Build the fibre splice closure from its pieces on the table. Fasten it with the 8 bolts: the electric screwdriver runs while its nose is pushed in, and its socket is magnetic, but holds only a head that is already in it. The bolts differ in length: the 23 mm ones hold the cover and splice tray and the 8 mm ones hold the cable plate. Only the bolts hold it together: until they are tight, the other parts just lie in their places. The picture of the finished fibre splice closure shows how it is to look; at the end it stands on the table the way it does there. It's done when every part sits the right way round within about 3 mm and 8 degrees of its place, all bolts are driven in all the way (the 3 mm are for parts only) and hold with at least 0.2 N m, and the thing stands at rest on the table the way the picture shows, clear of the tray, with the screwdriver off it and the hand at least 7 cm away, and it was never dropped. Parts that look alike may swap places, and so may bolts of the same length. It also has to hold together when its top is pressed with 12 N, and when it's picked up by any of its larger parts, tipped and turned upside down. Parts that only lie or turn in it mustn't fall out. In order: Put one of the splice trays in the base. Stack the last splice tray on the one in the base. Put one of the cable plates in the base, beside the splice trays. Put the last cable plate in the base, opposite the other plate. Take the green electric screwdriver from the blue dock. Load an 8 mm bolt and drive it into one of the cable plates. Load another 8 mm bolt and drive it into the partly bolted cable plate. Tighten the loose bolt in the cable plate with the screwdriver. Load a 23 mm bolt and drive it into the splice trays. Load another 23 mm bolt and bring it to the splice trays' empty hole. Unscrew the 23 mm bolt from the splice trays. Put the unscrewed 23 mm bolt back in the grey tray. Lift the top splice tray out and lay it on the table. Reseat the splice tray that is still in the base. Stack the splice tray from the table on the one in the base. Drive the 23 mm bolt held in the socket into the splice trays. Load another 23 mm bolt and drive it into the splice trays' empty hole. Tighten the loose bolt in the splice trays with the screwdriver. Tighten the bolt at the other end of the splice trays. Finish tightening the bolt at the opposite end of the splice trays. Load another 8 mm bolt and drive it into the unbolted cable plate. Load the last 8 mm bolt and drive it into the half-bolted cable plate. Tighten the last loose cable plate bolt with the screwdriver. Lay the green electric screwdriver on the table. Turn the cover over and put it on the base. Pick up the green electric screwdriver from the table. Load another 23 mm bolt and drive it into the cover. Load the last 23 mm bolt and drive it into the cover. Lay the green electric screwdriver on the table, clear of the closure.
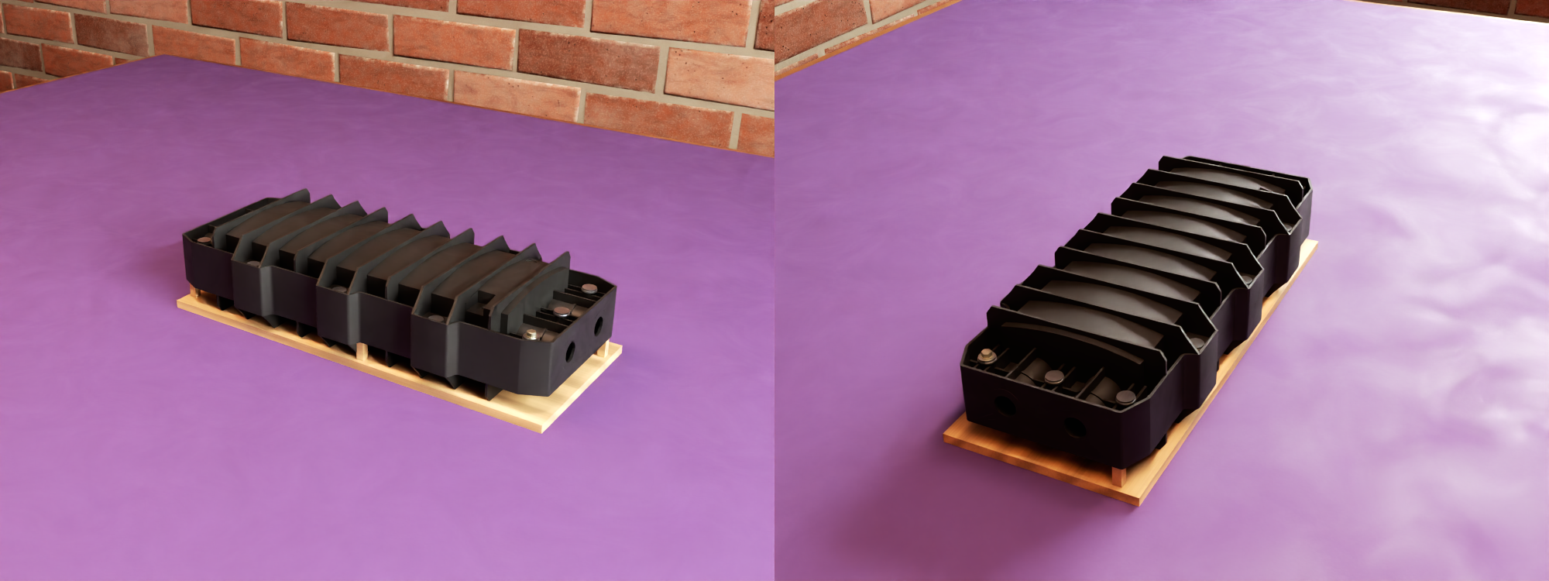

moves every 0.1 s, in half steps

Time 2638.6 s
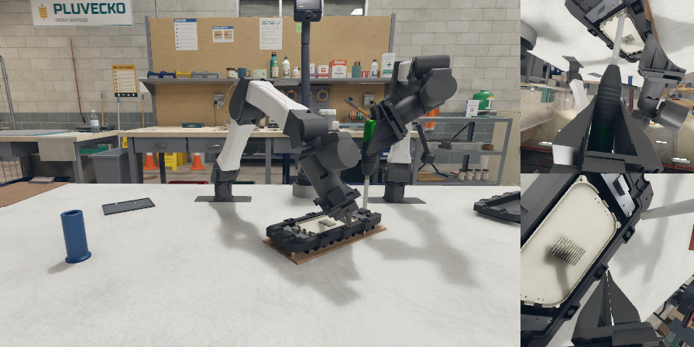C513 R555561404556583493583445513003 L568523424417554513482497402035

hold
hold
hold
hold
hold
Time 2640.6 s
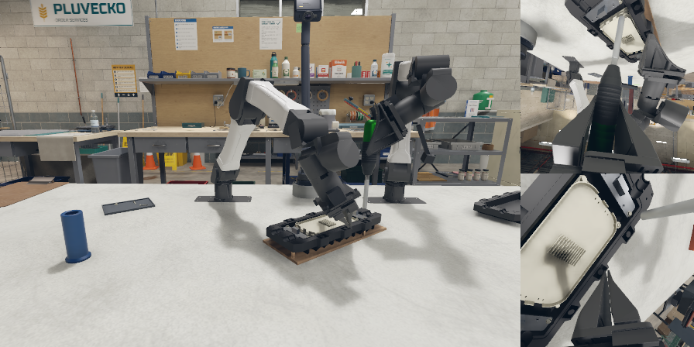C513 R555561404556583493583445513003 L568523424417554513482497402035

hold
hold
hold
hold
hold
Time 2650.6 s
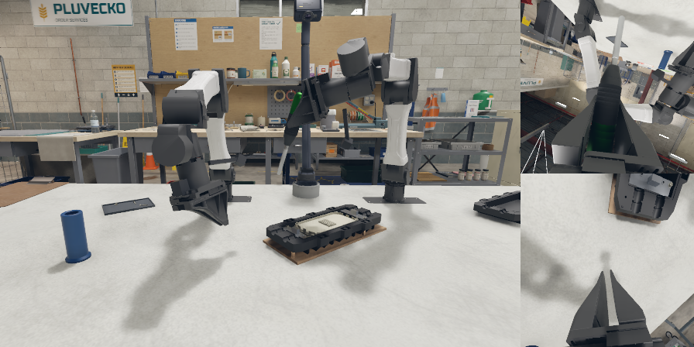C513 R482556393527595486583470453011 L520505431410529533471517406035

R359488577522532512500
R364488588524532512500
R370488596524532510500
R376486606526532508500
R384484612526532508500
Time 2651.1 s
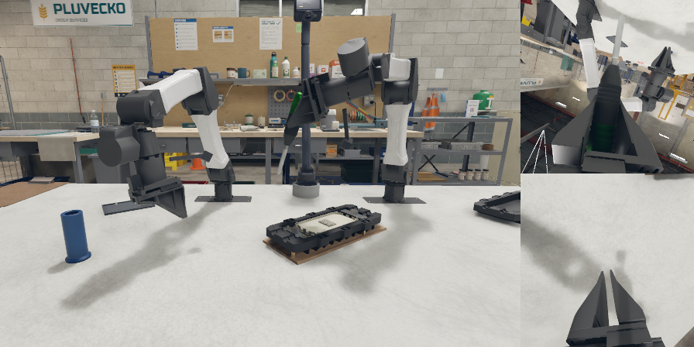C513 R453556406520598493568481429011 L520505431410528533471517406035

R392482622528532507500
R402478628528532505500
R410476632528532503500
R414476634528534501500
R416478630524536500500
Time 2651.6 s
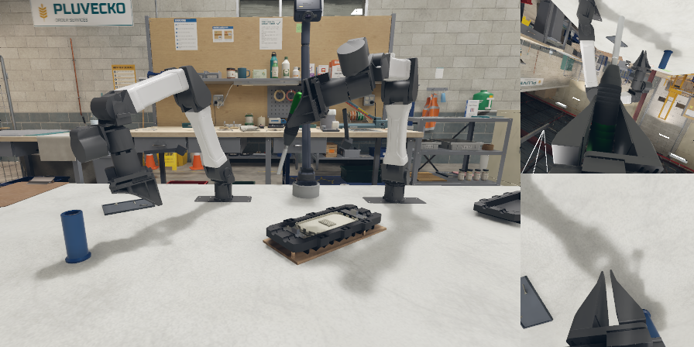C513 R433554425518598502548493413011 L520505431410528533471517406035

R410484620518538502500
R392500598510544510500
R373514572502550518500
R363524562498552524500
R355528559495554528500
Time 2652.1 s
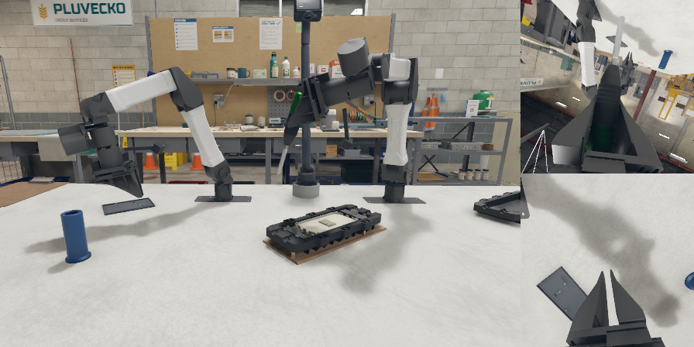C513 R413555441514599501519498402011 L520505431410528533471517406035

R353532565495554528500
R357534575498554526500
R360534587500554526500
R364530596502554526500
R372526600502550526500
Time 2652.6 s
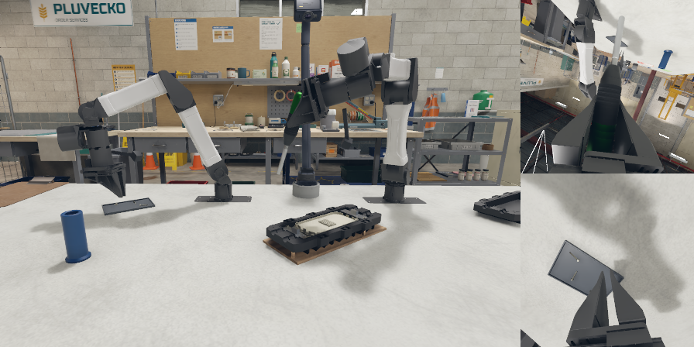C513 R392559458502600497487497401011 L520505431410528533471517406035

R382526600504548524500
R410536590504540518500
R441544579504534510500
R467544555504524504500
R487542536504516498500
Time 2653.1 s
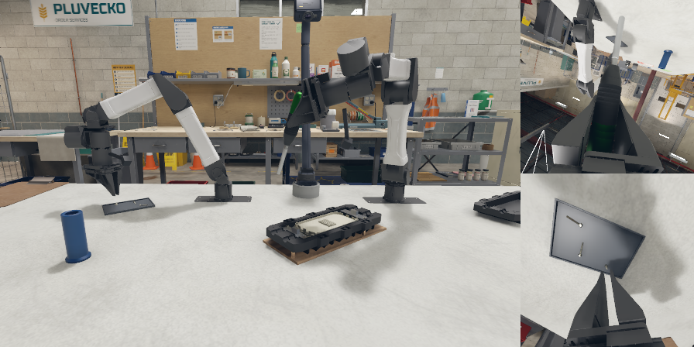C513 R380563473493600498466496406011 L520505431410528533471517406035

R500538520
hold
hold
R500524506
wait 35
R500518506502498498500
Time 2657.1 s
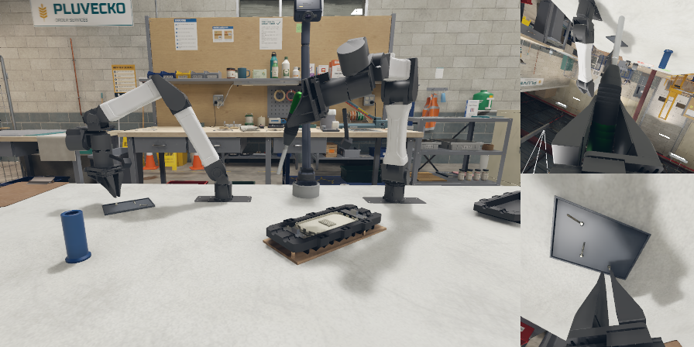C513 R380564474495600498465497406011 L520505431410528533471517406035

R502500502500478504500
R504488502500454508505
R508486504500428510500
R510484510502406510497
R510484510504388512500
